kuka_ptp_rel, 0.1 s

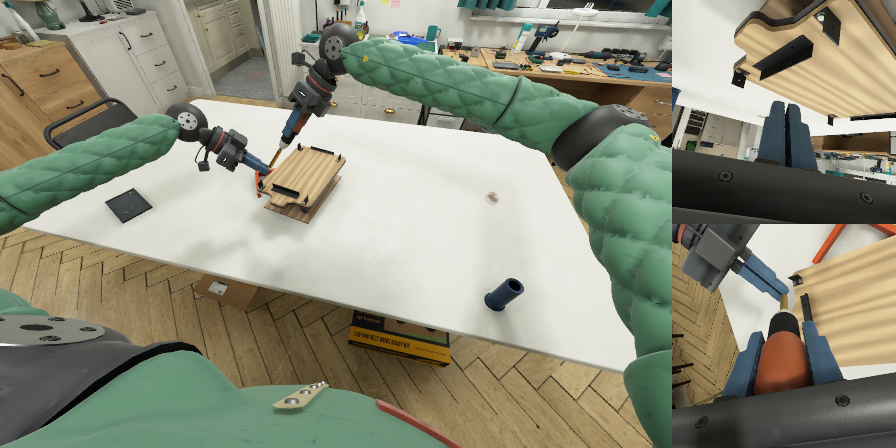R joints 87 13 -80 95 -74 68 5, 680 275 282, -21 55 -81, 92 -16 -35, 34. L joints 24 76 -25 121 106 -59 140, 645 363 171, 25 -67 -70, 94 34 0, 2. Torso joints 607. Camera 137 25 602, 63 15 -76, 24 -97 0

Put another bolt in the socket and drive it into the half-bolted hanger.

R: PTP_REL {A1 -0.01, A2 -0.05, A3 -0.03, A4 0.02, A5 -0.05, A6 -0.05, A7 0.06}
R: GRIP(0.0)
L: GRIP(0.2)
